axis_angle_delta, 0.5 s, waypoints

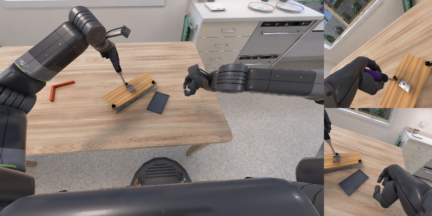R 437 -129 172, 5 38 -93, 100 -8 2, 1, tips 17 35 106, 18 59 107, 7 43 74, -10 40 66, -21 39 60. L 591 193 213, -3 2 -100, -99 -17 3, 23, tips 16 -28 123, 23 -66 125, 6 -67 124, -10 -43 56, -22 -42 51. Base. Head -3 53. Camera 108 -5 557, 53 -4 -85, -6 -100 0

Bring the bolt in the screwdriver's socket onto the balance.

right position: 0.0 0.0 0.0; rotation: 0.06 0.34 -0.94 0.1; thumb: 0.0 0.0 0.0; index: 0.0 0.0 0.0; middle: 0.0 0.0 0.0; ring: 0.0 0.0 0.0; little: 0.0 0.0 0.0
left position: -0.2 -0.1 -0.3; gripper: 0.9; thumb: 0.0 -2.0 -0.6; index: -0.1 0.9 -0.2; middle: 0.0 0.9 -0.4; ring: 0.0 0.1 0.0; little: 0.0 0.0 0.0
base: 0.0 0.0 0.0
